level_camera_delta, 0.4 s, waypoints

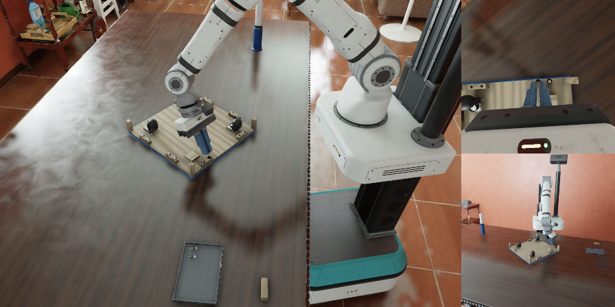R -71 725 795, 29 93 -23, -67 3 -75, 6. Base. Camera 776, 0 68 73, 100 0 0

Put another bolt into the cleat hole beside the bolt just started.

R500509501501499499498 B500500500
